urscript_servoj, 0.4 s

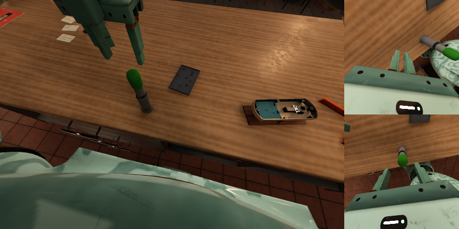R joints 130 -17 -79 74 153 -123 -42, 397 163 241, 0 0 -100, 0 -100 0, 66. L joints 112 54 -82 85 164 -135 -141, 534 302 159, -27 -25 -93, -69 -62 37, 13. Torso joints 162. Base. Camera 210 14 409, 40 9 -91, 23 -97 0
servoj([2.2724, -0.3026, -1.3808, 1.2903, 2.6636, -2.1503, -0.7378]) # right
rq_move(103) # right
servoj([1.9520, 0.9430, -1.4380, 1.4918, 2.8566, -2.3566, -2.4603]) # left
rq_move(226) # left
set_torso([0.162])
set_base([0.000, 0.000, 0.0000])

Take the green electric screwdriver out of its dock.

servoj([2.2502, -0.2946, -1.3876, 1.3192, 2.6372, -2.1334, -0.7336]) # right
